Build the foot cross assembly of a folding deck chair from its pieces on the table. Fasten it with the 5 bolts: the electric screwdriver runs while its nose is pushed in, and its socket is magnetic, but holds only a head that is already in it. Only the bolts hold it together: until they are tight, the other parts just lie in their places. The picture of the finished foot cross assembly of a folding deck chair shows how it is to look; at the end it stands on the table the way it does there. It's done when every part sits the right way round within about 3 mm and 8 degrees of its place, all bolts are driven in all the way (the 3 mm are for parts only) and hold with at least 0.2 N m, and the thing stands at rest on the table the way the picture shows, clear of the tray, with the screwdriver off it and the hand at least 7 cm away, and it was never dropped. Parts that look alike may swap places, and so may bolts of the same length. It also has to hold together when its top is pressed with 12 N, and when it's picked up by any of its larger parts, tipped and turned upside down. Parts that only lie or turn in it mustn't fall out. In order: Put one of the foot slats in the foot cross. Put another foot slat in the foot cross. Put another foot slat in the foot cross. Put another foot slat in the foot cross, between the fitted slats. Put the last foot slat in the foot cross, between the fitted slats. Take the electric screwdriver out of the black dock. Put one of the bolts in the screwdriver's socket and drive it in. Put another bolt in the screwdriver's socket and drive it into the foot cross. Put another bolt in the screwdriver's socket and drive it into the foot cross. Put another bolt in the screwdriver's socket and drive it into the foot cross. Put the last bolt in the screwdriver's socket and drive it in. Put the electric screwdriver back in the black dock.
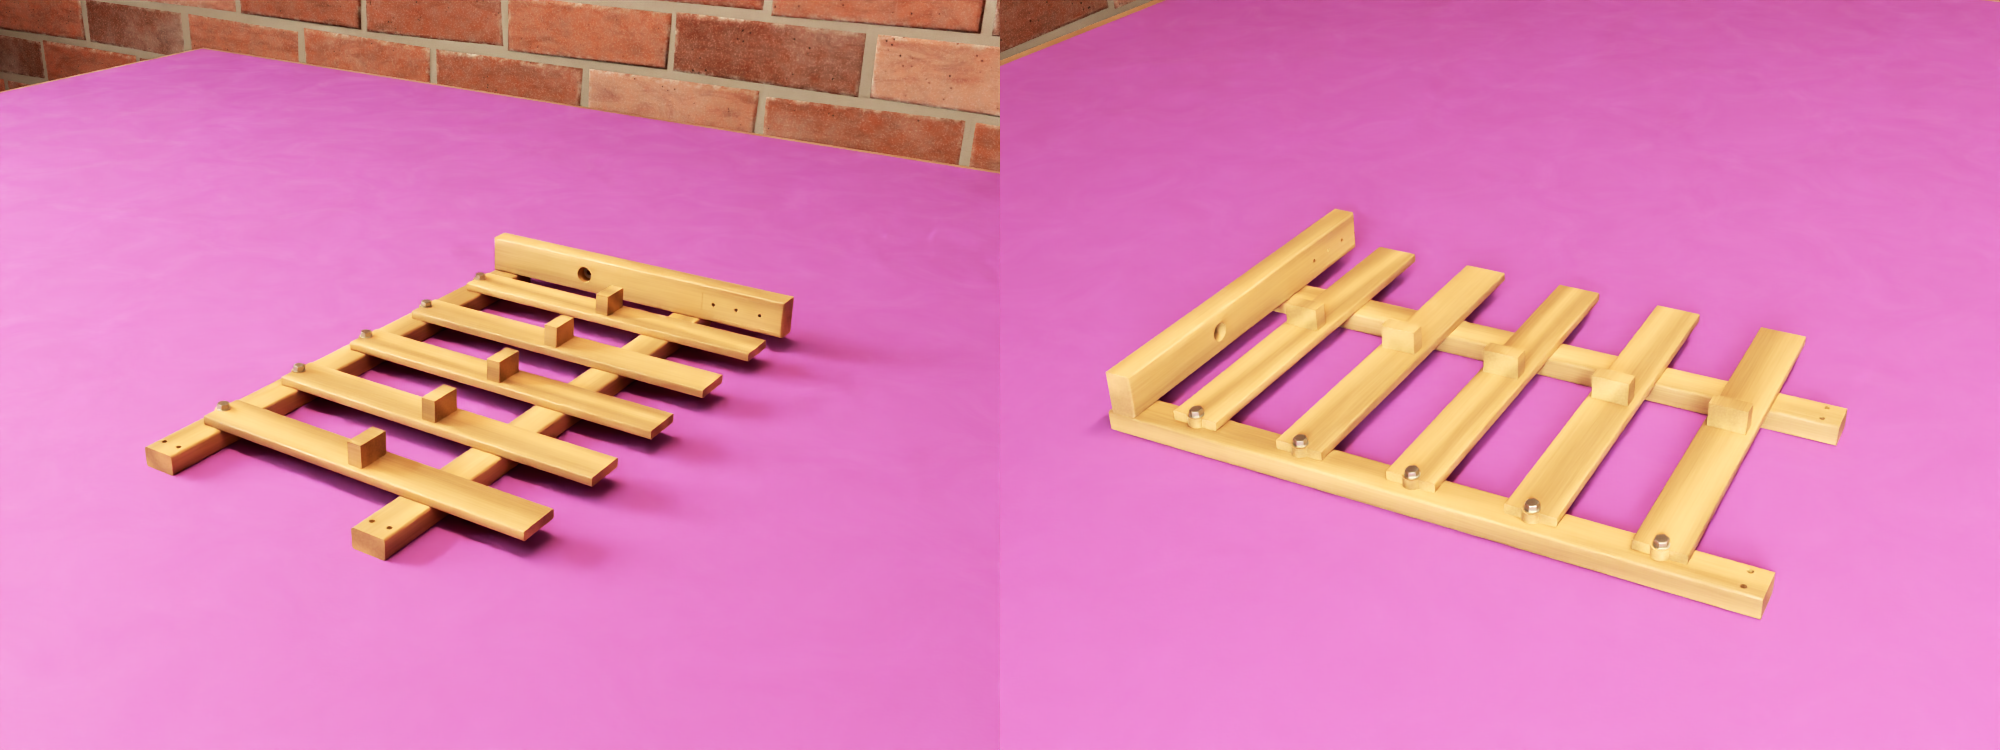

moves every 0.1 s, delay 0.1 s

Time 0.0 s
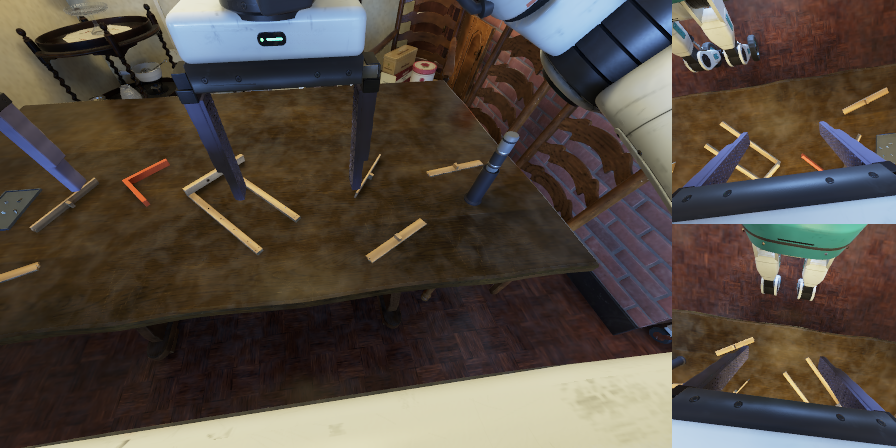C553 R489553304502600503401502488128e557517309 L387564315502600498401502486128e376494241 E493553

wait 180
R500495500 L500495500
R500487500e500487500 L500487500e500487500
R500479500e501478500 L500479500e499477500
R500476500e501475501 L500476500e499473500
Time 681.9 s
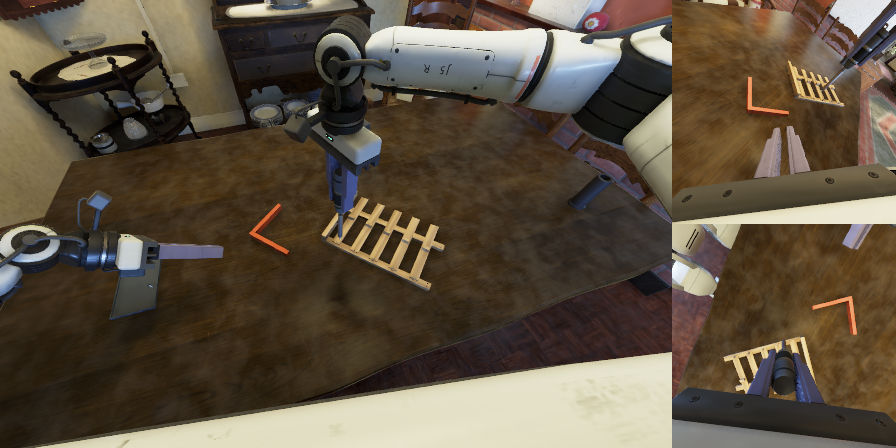C553 R503596335503600499441502580029e573527309 L432620322567565537574446461012e367561228 E493553

R515522503 L471508496477480503500
R507522501 L471508496478479504500
R502518501 L472508496479478504500
R501512501e500502500 L472508496480477505500
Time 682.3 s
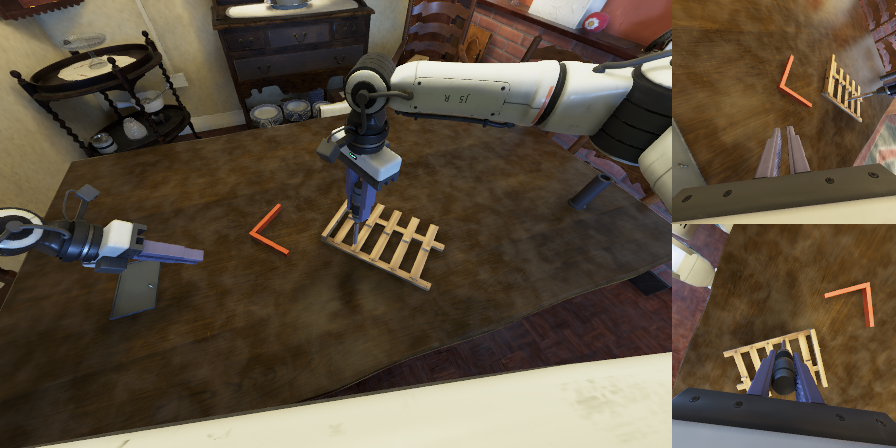C553 R511606336504600499441503580029e579532307 L420624320552580530582444506012e366556230 E493553

R500506500 L471508496481477506500
L471507496482476506504
L472508496484475506500
L472507496485475507500
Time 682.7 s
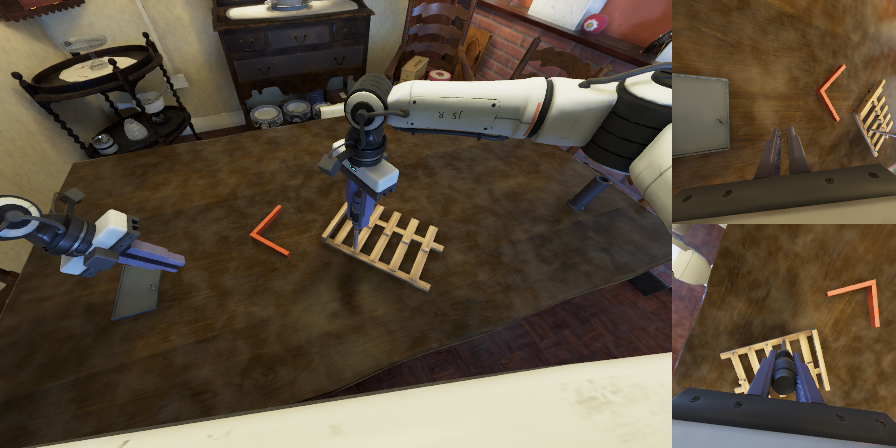C553 R511611336504600499441503580029e579534308 L407628319536591520576458550012e366555233 E493553

R500498500 L473507495486475508500
L472506496487474509497
L472505496488473509500
L472506496490473510500
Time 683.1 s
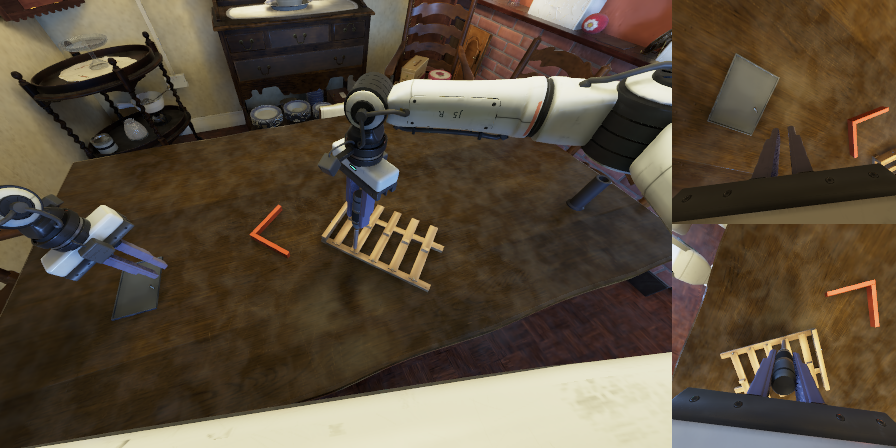C553 R511610336504600499441503580029e579534308 L395631317519598511553481583016e367555237 E493553

L472509497491475510500
L476515497493478509500
L483521497495483507500
L489524497497489505500
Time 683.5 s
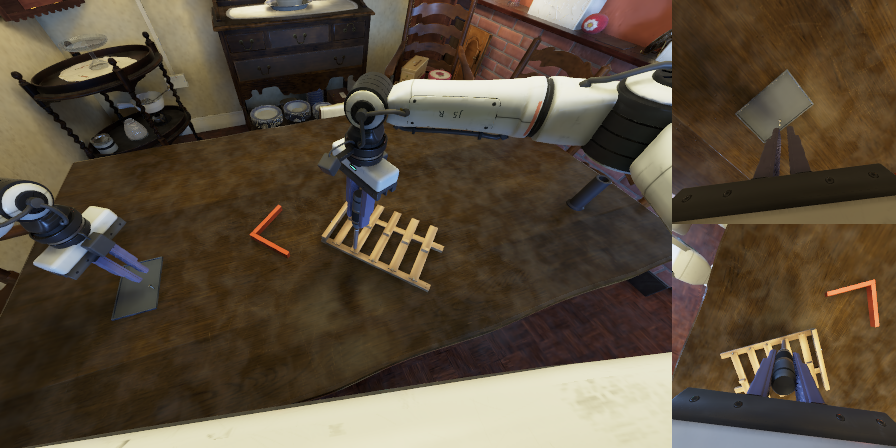C553 R511610336504600499441503580029e579534308 L383636315503600501519499598013e369557241 E493553

L495522499
L499516500500499501500
hold
L500501500
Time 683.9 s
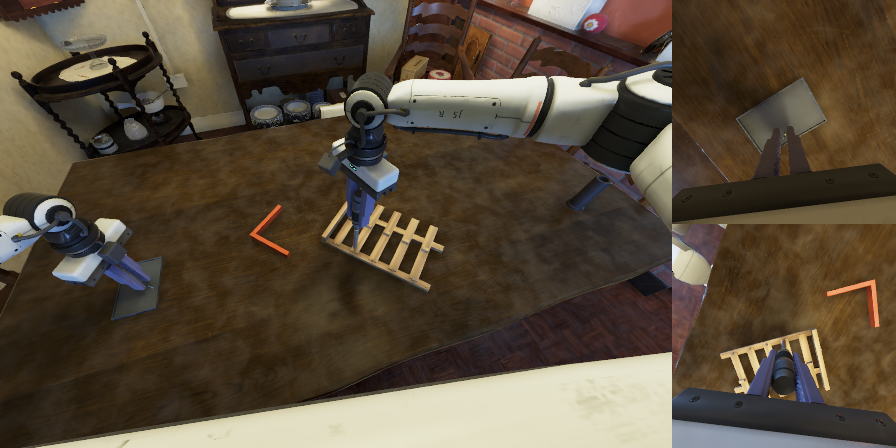C553 R511610336504600499441503580029e579534308 L380645315498600498509502600013e371560243 E493553

hold
hold
hold
hold
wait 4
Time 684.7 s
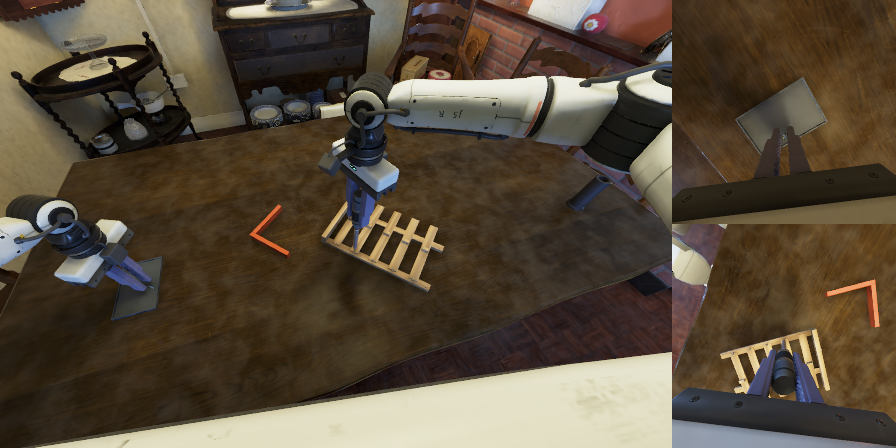C553 R511610336504600499441503580029e579534308 L380645315498600498509502600013e371561243 E493553

hold
hold
hold
hold
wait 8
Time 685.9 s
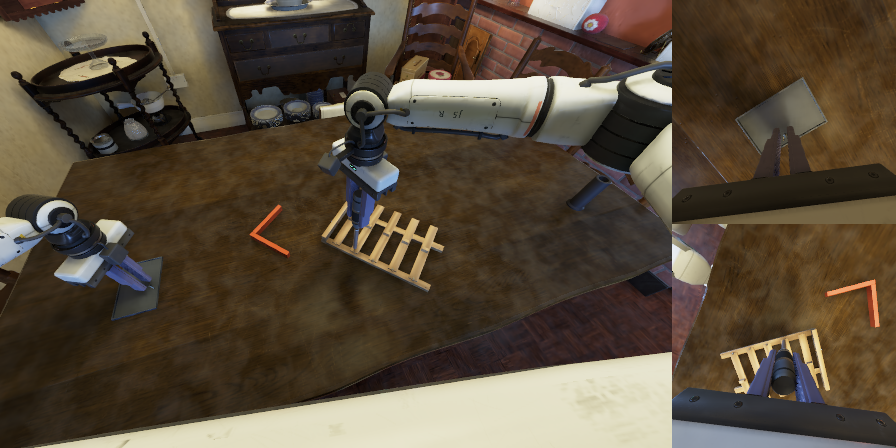C553 R511610336504600499441503580029e579534308 L380645315498600498509502600013e371561243 E493553

hold
hold
hold
hold
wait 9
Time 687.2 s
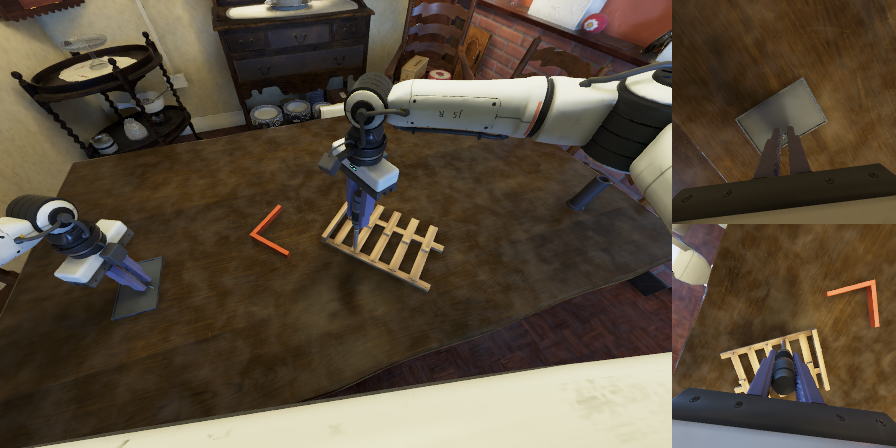C553 R511610336504600499441503580029e579534308 L380645315498600498509502600013e371561243 E493553

hold
hold
hold
hold
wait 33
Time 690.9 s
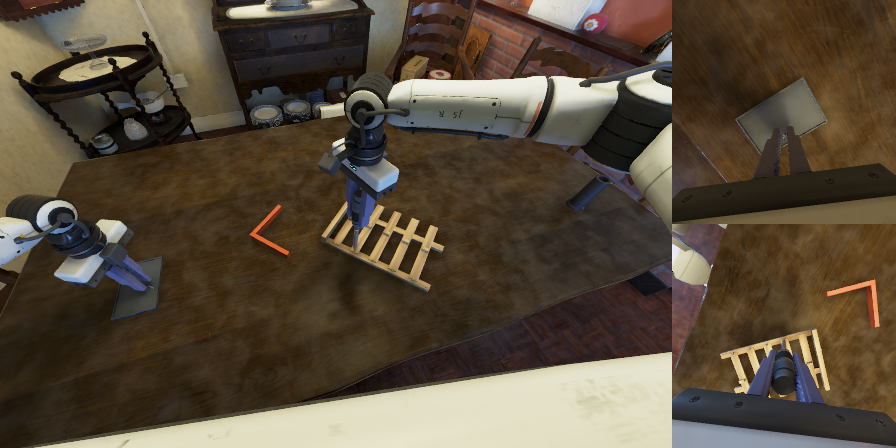C553 R511610336504600499441503580029e579534308 L380645315498600498509502600013e371561243 E493553

hold
hold
hold
hold
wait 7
